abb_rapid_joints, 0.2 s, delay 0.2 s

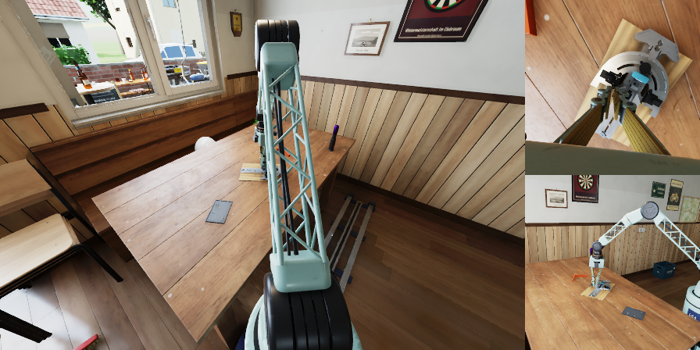R joints 52 47 88 1 43 76, 581 -695 813, 4 -3 -100, -78 63 -5, 6. Torso joints 12. Base. Head -56 37. Camera 28 138 1456, 45 -67 -60, -83 -56 0
MoveAbsJ [51.9,47.1,87.7,1.0,42.7,76.4], vmax, fine, tool0;
g_MoveTo 6.1;
Set_torso [11.7];
Set_base [0.0,0.0,0.0];
Set_head [-56.2,36.7];

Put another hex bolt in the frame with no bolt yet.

g_MoveTo 9.7;
Set_base [0.0,-0.1,0.0];
